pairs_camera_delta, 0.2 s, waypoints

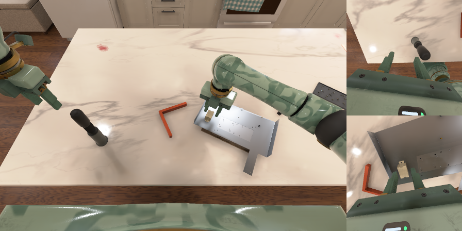R 152 -18 625, 0 53 85, 86 43 -27, 35. L -353 -36 444, 0 53 85, 97 22 -13, 54. Base. Head 0 58. Camera 601, 0 -53 -85

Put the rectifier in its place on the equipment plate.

R: position x=+27 y=-13 z=-13 rotation rx=+2.0 ry=+3.4 rz=+9.1 grip=+5 | L: position x=+0 y=+0 z=+0 rotation rx=+0.2 ry=+0.5 rz=+0.2 | base forward=+0 left=+1 turn_left=+0.0
